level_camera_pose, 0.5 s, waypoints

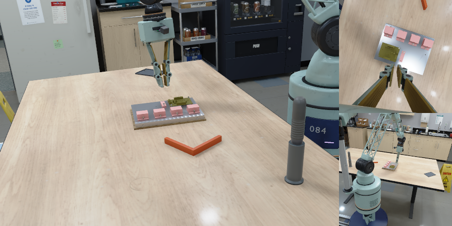R -53 441 1422, 7 99 -9, -94 3 -35, 12. Base. Camera 550, -2 38 93, 100 6 0
R487610606507599491406503465012 B500500500

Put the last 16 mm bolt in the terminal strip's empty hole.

R479608636528594482439503421012
